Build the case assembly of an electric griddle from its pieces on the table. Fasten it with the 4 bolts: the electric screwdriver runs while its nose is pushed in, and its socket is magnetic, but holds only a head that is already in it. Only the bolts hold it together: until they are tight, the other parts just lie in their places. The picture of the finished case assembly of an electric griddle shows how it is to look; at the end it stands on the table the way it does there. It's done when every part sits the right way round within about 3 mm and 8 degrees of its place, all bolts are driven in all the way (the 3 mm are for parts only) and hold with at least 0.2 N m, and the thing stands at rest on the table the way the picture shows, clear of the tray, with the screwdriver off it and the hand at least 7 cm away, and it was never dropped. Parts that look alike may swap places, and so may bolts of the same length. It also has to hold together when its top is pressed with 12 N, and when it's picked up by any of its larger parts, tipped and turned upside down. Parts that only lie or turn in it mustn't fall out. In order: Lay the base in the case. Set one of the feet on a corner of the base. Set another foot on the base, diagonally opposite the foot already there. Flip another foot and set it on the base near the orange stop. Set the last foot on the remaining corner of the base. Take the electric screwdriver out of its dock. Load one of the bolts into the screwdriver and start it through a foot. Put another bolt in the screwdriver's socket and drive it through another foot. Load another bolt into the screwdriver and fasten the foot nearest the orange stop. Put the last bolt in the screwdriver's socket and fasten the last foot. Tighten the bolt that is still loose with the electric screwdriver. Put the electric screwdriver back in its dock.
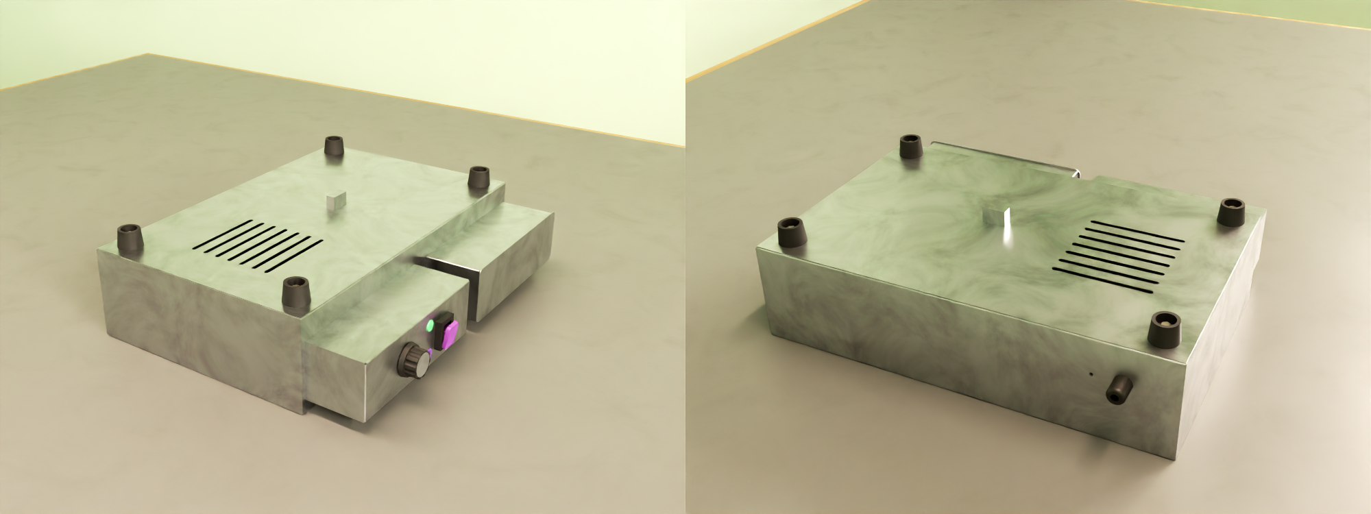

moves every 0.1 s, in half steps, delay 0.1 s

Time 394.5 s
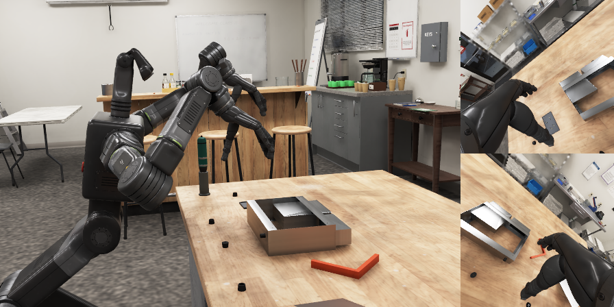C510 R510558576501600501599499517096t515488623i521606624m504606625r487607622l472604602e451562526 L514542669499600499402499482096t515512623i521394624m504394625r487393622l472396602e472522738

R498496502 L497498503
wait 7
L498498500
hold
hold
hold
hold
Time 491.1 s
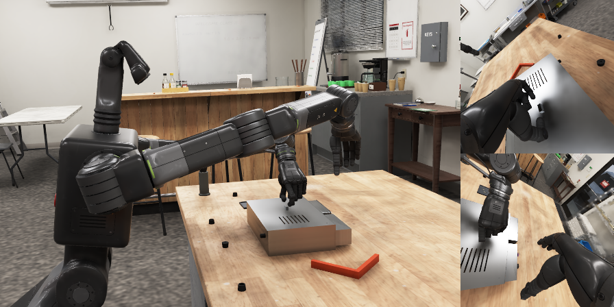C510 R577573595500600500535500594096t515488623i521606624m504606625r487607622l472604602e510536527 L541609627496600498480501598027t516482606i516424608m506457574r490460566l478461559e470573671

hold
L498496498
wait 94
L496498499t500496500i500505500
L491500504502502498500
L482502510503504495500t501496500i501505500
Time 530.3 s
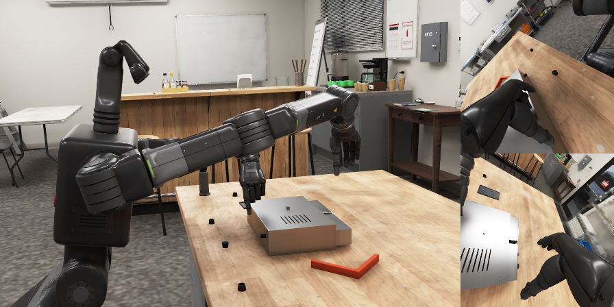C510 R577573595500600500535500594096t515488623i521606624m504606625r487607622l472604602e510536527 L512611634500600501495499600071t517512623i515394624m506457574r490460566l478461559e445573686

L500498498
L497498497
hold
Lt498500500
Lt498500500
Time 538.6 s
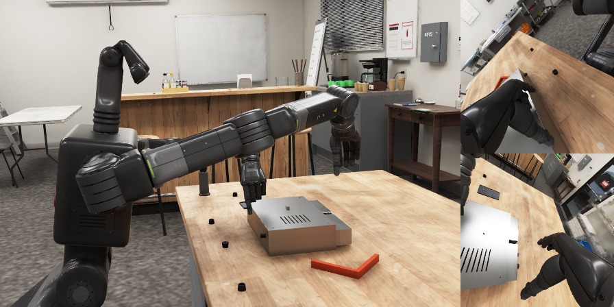C510 R577573595500600500535500594096t515488623i521606624m504606625r487607622l472604602e510536527 L512611634500600501495499600072t515512623i515394624m506457574r490460566l478461559e445573686

hold
hold
Lt500498500
Lt500498501
Lt500497501
Lt500496501
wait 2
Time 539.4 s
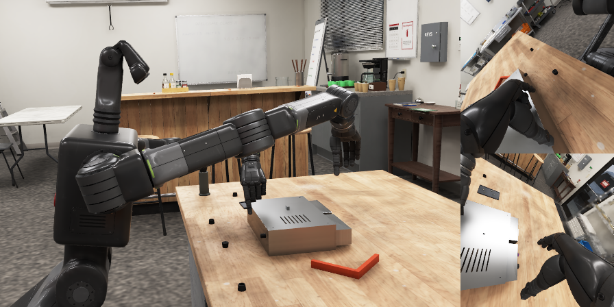C510 R577573595500600500535500594096t515488623i521606624m504606625r487607622l472604602e510536527 L512611634500600501495499600070t515511623i515394624m506457574r490460566l478461559e446573686

Lt501496501
hold
hold
hold
Lt500497500
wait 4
Lt501498501
L497500497
L493500497
L489496496t500486503i500511502
L485488497t501484500i500517500
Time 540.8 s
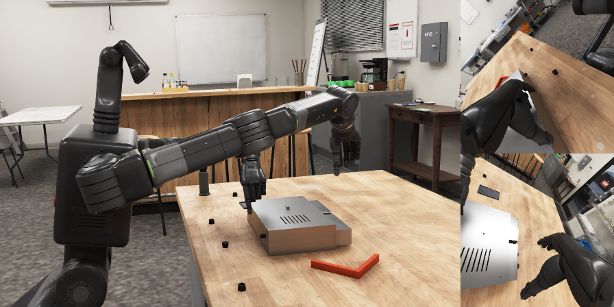C510 R577573595499600500535500594096t515488623i521606624m504606625r487607622l472604602e510537527 L511611634500600502496498600069t514510623i515395624m506457574r490460566l478461559e445573686

L485476497t500486495i500515496
L487462499t500491489i500511488
L489460496t501490484i501511484
L491466496t501490487i501511488
L493478497t501487493i501510495
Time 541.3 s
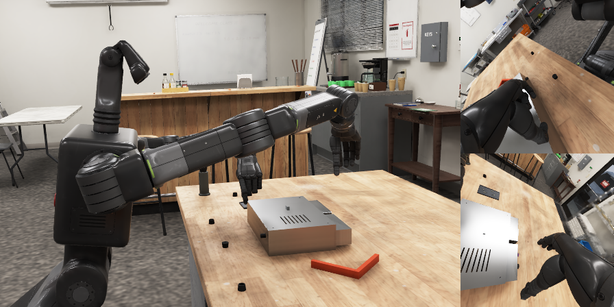C510 R577573595500600500535500594096t515488623i521606624m504606625r487607622l472604602e510536527 L509604634500600501496499600032t516486611i516422610m506457574r490460566l478461559e444571687

Lt499498499i500500501
Lt500491497i501507497m500500498r500500498l501500498
Lt501485495i502514493m500500497r500500497
Lt502481493i503518491m500500497r500500497l501500497
Lt502486496i502513496m500500497r500500497
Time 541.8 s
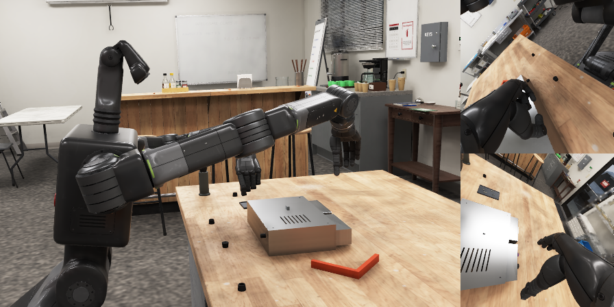C510 R577573595500600500535500594096t515488623i521606624m504606625r487607622l472604602e510536527 L508602634500600501496499600002t517466602i519440602m506457571r490460563l479461557e444571687

Lt500510503i498491505m500500502r500500502l500500502
Lt499515506m500500502r500500502l500500502
Li498489505m500500502r500500502
Lm500500502r500500502l500500502
Lt500501500
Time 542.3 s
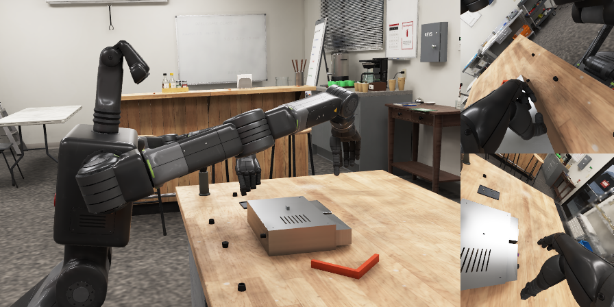C510 R577573595500600500535500594096t515488623i521606624m504606625r487607622l472604602e510536527 L508603634500600501496499600017t517476607i517431608m506457574r490460566l479461559e444571687

Lr500500501l500500501
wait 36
B499500500
B490500500
B476501500
B461502500
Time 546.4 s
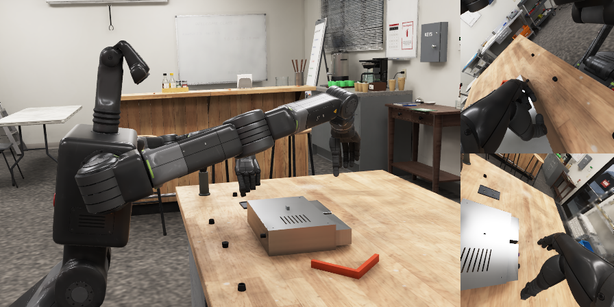C510 R574574595499600500535500594096t515488623i521606624m504606625r487607622l472604602e506536526 L505603633499600501496499600017t517476606i517431608m506457574r490460566l479461560e439571687

B453503500
B453503500
B464502500
B480501500
hold
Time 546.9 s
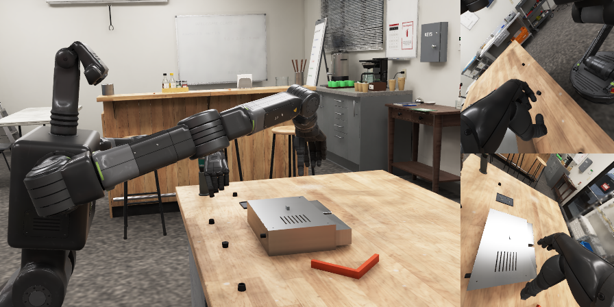C510 R551572592500600500535500594096t515488623i521606624m504606625r487607622l472604602e486537524 L482602631501600501496499600017t517476606i517431608m506457574r490460566l479461560e419571684

hold
hold
hold
hold
hold
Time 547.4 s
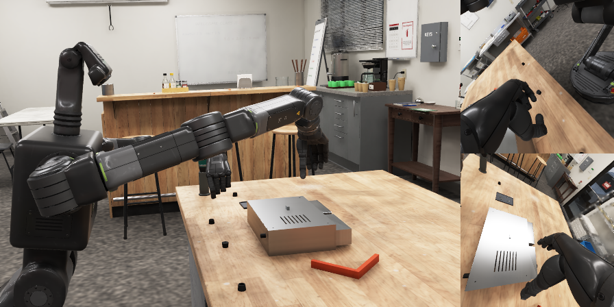C510 R553573593500600500535500594096t515488623i521606624m504606625r487607622l472604602e486536524 L484602631500600501496499600017t517476606i517431608m506457574r490460566l479461560e420570685

hold
hold
hold
hold
hold
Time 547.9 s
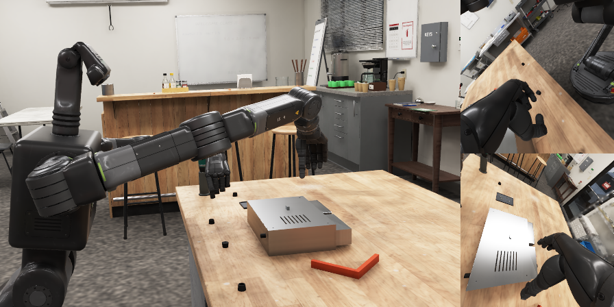C510 R553573593499600500535500594096t515488623i521606624m504606625r487607622l472604602e486537524 L484603631500600501496499600017t517476606i517431608m506457574r490460566l479461560e420571685

hold
hold
Ri499500500m500491500r500498500
Ri497500500m500470494r500475500l501490505
Ri495500500m501448474r501445484l504460505
Rm502451454r502442458l507439483
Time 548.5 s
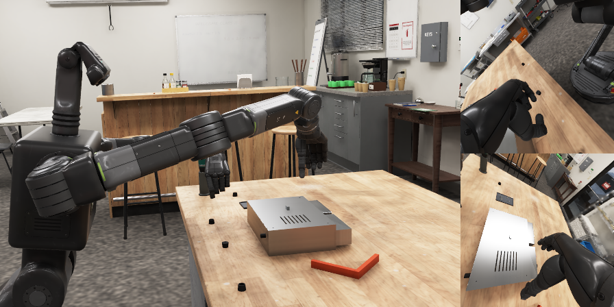C510 R553573592500600500535500594091t515488623i519606624m504582622r487588622l473597606e486536524 L484603631500600501496499600017t517476606i517431608m506457574r490460566l479461560e420571685

Ri497500500m502473459r502465448l506451456
Rr501490464l503479458
Rm500499493l500497478
Rl500501492
Rm500500499
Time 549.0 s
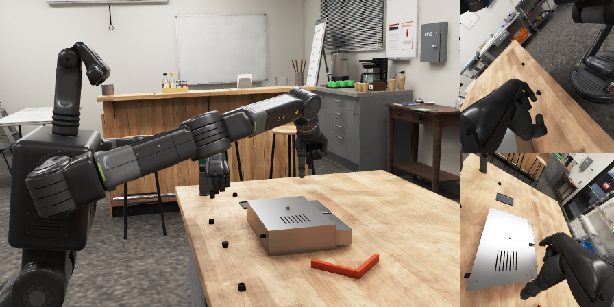C510 R553573592500600500535500594071t515488623i515605624m506544575r490540567l478538563e486536524 L484603631500600501496499600017t517476606i517431608m506457574r490460566l479461560e420571685

Rl501501497
hold
Rl500500499
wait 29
R494500493500498500500 L498498500
R491504488500496500500t500501500i500495501 L499498504500498500500
R483510477500490500500t500506501i500489501 L501502516500492500500
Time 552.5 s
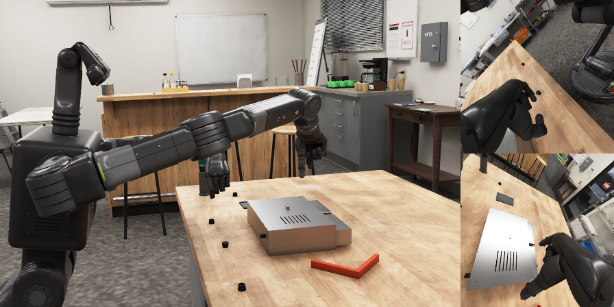C510 R553574592499600500534500594070t515488623i515603624m506544574r490540566l478539560e487536522 L484603632500600501495499600017t517476606i517431608m506457574r490460566l479461560e419571685

R474518467500486500500t500511501i500485499 L502506530500486500500
R463528453502478500500t500514500i500487493 L502514547500480500500
R455534440502472500500t500512495i500487485 L503520561500474500500
R451540433500468500500t500512489i501489485 L503526571500470500500
R446544430500466502500t500512484i501490491 L504530577500466498500
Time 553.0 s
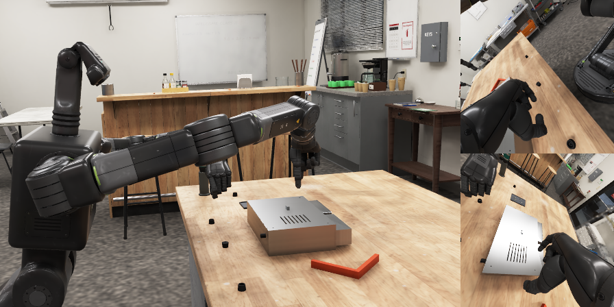C510 R544581580500600500515500599038t516508619i516579611m506544574r490540566l478539560e490538500 L485607644499600500476500597017t517476606i517431608m506457574r490460566l479461560e411570687

R447546432500464502500t501510487i502491497 L503530571500470498500
R446544430500462502500t501512493i501497499 L503526561502474500500
R446544428500462502500t500505499i500499499 L503518542502482500500
R443546426500464502500t500504499i501493498m500500498r500500498l501500499 L502510526502488500500
R443546424500464502500t500509497i502486495m500500497r500500497l501500497e488526433 L503504512500494500500
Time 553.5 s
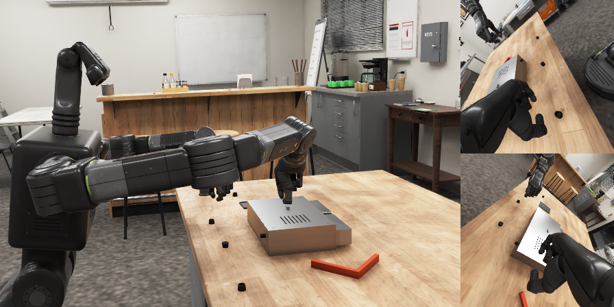C510 R531593563500600501483499599020t516522607i517570607m506544574r490540566l478539559e490546480 L486613658500600500458500591017t517476606i517431608m506457574r490460566l479461560e404569689

R441546425498464500500t501516494i503482492m500500497
R443546426498464500500t500497501i499505503m500499500r500500499l501500500
R446546428500464502500t500494502m500500502r500500502l500500502
R450546429500464502500t500493503i498511505 L498496498
R451542433500466502500m500500502e481522457
